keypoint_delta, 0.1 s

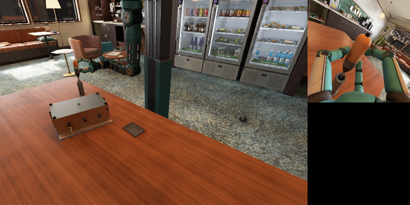R -574 392 1202, -98 0 -20, -20 0 98, 36, tips 0 -32 151, 19 11 150, -21 12 150. Base. Camera 616, 0 50 87, 100 -1 0

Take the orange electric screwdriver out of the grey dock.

R500464500497498515503498485t500534482i490479491m518475485 B500500500
